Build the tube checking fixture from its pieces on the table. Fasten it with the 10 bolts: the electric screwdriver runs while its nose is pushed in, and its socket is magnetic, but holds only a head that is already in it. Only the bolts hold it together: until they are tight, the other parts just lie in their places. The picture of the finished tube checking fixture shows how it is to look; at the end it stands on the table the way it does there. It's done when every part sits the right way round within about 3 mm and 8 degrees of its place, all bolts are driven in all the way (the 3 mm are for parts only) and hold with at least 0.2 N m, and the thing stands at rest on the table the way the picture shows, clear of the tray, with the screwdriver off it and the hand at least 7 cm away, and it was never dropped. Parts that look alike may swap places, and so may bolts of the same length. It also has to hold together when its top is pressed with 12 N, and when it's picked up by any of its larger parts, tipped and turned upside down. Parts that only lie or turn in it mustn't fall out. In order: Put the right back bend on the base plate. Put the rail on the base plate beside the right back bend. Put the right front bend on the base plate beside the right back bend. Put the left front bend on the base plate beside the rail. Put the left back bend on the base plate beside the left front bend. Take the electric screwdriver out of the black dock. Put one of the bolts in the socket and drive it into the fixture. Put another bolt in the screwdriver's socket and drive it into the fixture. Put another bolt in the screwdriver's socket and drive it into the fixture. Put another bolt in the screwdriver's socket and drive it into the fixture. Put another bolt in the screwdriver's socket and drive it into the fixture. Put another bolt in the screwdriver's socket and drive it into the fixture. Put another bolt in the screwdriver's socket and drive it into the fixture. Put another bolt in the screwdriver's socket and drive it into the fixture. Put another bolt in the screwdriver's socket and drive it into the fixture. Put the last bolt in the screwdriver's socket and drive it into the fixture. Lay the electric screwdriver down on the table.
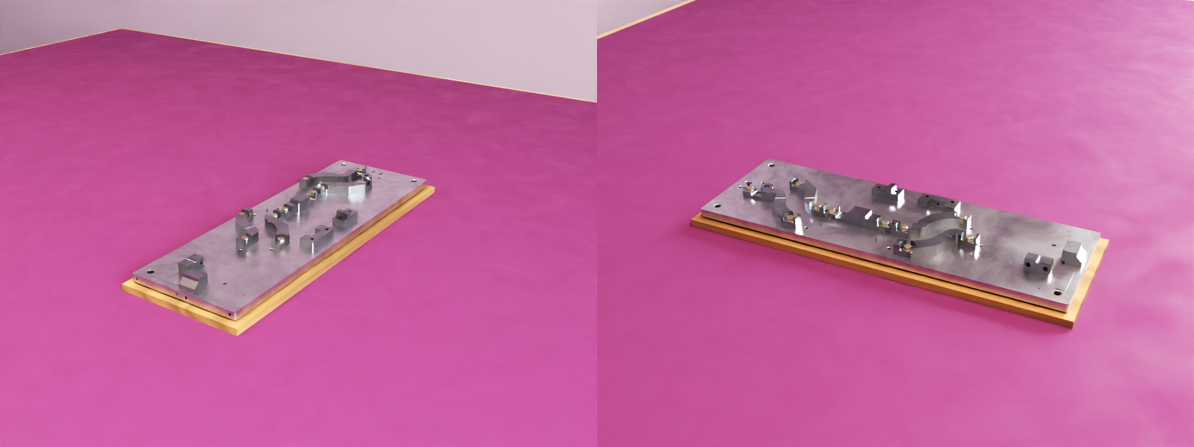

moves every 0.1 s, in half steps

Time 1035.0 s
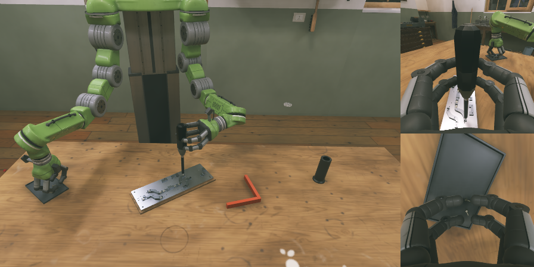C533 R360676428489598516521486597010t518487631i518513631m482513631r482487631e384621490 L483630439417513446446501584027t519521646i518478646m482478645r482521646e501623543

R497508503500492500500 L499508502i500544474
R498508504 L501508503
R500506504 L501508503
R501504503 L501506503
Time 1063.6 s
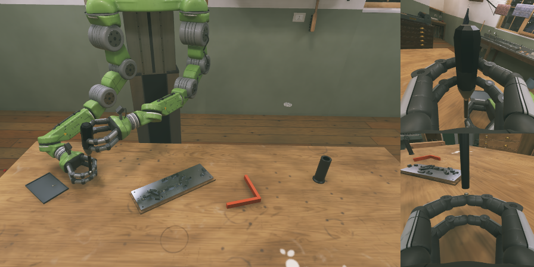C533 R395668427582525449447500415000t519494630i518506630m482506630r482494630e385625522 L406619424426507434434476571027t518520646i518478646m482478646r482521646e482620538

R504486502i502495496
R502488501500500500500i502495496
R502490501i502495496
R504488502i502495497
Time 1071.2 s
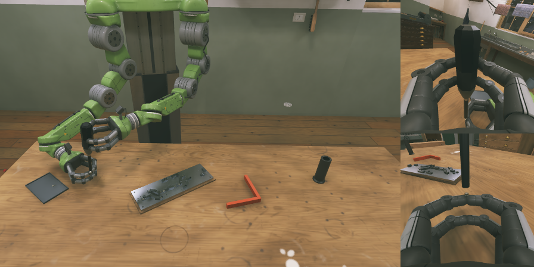C533 R395667427582526449447500415000t519494631i518506631m482505630r482495630e385625522 L406619424426507434434476571027t518520646i518478646m482478646r482521645e482620538

R505482502t500509493i500488493m500488492r500512493 Li501544475m501542476r501458476
R504486502500500500500t500507495i500492496m500491495r500509495 Li501544475m501542476r501458476
R503490499t500504497i500496499m500495498r500505498 Li501544475m501542476r501458476
R503488499t500504496i500496498 Li501544475m501542476r501458476
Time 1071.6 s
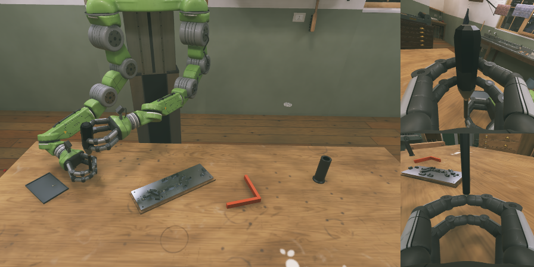C533 R395665427582526449447500415000t519493631i518506631m482505631r482494630e386624523 L406619424426506433434477571027t518521646i518478646m482478646r482521645e482620537

R503486499t500505496m500494497 Li501544475m501542476r501459476
R504486500m500494496r500506496 Li501544475m501542476r501459476
R504486500t500506495i501494497m500493495r500507495 Li501544475m501542476r501459476
R503486499m500492495r500508495 Li501544475m501542476r501459476
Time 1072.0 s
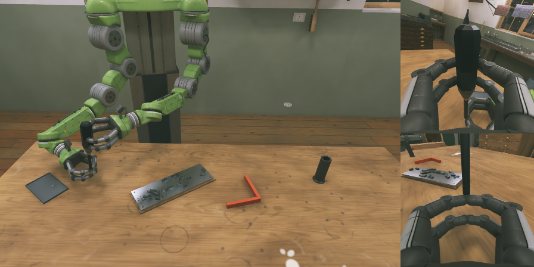C533 R396664427582526449447500415000t518493631i518506631m482505631r482494630e386624523 L406618424426506433434477571027t518521646i518478646m482478645r482521645e482620537

Rt500507495i501493496m500491495r500509495 Li501544475m501542476r501459476
Rt500507494i501492495m500490494 Li501543475m501542476r501459476
Rt500508494i501491495r500510494 Li501543475m501542476r501459476
R500494500t500506497i500489493m500489493r500511493 Li501543474m501542475r501459476
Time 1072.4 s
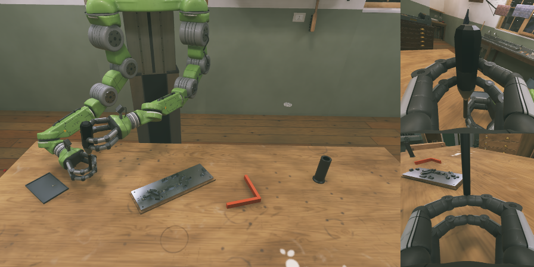C533 R396663427582526449447500415000t518495629i518505630m482505631r482494630e386624523 L406618423426506433434477571027t518521646i518478646m482478646r482520645e482620537

R499500502m500488492r500512492 Li501543474m501543475r501459476
R499502502t500506496i500488493m500487492r500513492 Li501543474m501543475r501459476
R501504503t500507496i500487492m500486491 Li501543474m501543475r501459476
R501502503t500508495i500487491r500514491 Li501543474m501543475r501459476
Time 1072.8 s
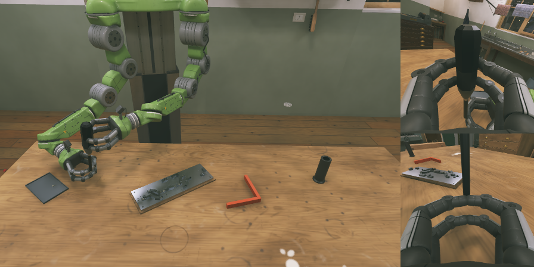C533 R395665427582525449447500415000t518495630i518505630m482505630r482494630e386624523 L406619424426506433434477571027t518521646i518478646m482478646r482521645e482620537

Ri500486491m500485491r500515491 Li501543474m501543475r501459476
R502498501t500509494i500485490m500485490r500516490 Li501543474m501543475r501459476
Ri500485489m500484489 Li501543474m501543475r501459476
Rt500510493i500484488m500483488r500517488 Li501543475m501543475r501459476
Ri500483488m500482488 Li501543475m501543475r501459476
Rt500511492i500483487m500482487r500518487 Li501543475m501543475r501459476
Ri500482487m500481486r500519487 Li501543474m501543475r501459476
Rm500482487r500518487 Li501543474m501543475r501459476
Rt500506495i500489492m500489492r500512492 Li501543474m501543475r501459476
Rt500498499i500500498m500500498r500501498 Li501543475m501543475r501459476
Rt500493501i500507500m500506500r500494500 Li501543475m501543475r501459476
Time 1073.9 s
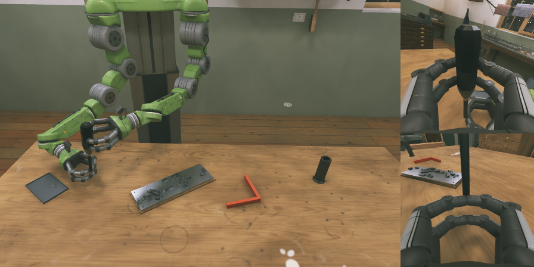C533 R395665427582526449447500415000t518495629i518504630m482505630r482494630e385624523 L406619424426506433434477571027t518521646i518478646m482478646r482521645e482620538

Ri500507501m500506501r500494501 Li501543474m501543475r501459476
Ri500506501m500505501 Li501543474m501543475r501459476
R501498503i500504501 Li501543474m501542475r501459476
Ri500502501 Li501543474m501542475r501459476
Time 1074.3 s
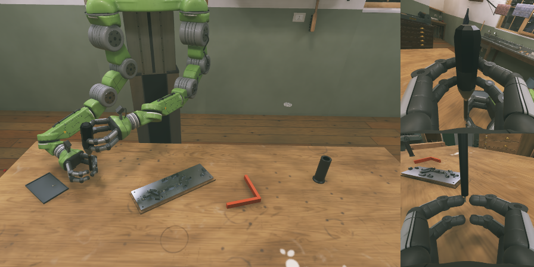C533 R395665427582526449447500415007t518489630i518512631m482511631r482489631e385624523 L406619424426507434434477571027t518521646i518478646m482478645r482521645e482620538

Rt500499501 Li501543474m501542475r501459476
Li501543474m501542475r501459476
Li501543474m501542475r501459476
R501500503 Li501543474m501542475r501459476
R500502504 Li501543474m501542475r501459476
